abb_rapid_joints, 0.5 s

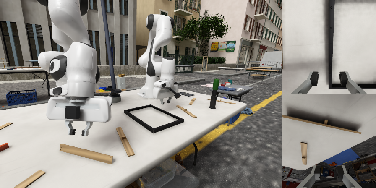R joints 11 14 -20 141 -29 12 63, 579 -433 128, 23 -22 -95, 68 73 0, 30. L joints 17 12 12 149 -8 20 31, 440 142 82, 0 0 -100, -7 -100 0, 42. Camera 1007 -524 355, -76 61 -25, 62 78 2
T_ROB_R: MoveAbsJ [11.5,14.3,-20.5,141.1,-28.8,11.6,62.9], vmax, fine, tool0;
T_ROB_R: g_MoveTo 30.0;
T_ROB_L: MoveAbsJ [16.9,12.5,11.6,148.6,-8.2,19.5,31.4], vmax, fine, tool0;
T_ROB_L: g_MoveTo 42.0;

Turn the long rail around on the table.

T_ROB_R: MoveAbsJ [46.1,24.4,-47.7,148.5,-46.4,2.8,104.1], vmax, fine, tool0;
T_ROB_L: MoveAbsJ [17.1,13.5,11.5,148.7,-8.5,18.3,31.5], vmax, fine, tool0;
